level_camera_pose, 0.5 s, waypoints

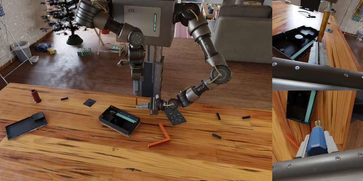R -9 647 859, -1 100 0, 1 0 100, 34. L 1 802 858, -98 16 11, 11 0 99, 2. Base. Camera 892, -1 62 78, 100 2 0
R498662465499600500501500600034 L500700464402516511511500599002 B500500500

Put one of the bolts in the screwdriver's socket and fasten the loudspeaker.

R498662465500600500487500599000 L500700464402516511511500599000
